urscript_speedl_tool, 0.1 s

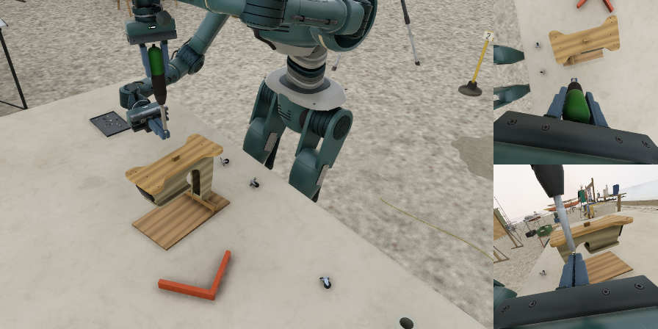R -228 632 993, 60 14 -79, -79 1 -61, 2. L -221 439 982, 6 99 -13, -92 0 -38, 34. Base. Camera 800, 0 60 80, 100 0 0

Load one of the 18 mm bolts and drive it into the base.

speedl(in_tool([0.006, -0.005, -0.002, 0.00, 0.00, 0.00]), a=5) # right
rq_move(255) # right
speedl(in_tool([0.000, 0.000, 0.000, 0.00, 0.00, 0.00]), a=5) # left
rq_move(255) # left
set_base([0.000, 0.000, 0.00])
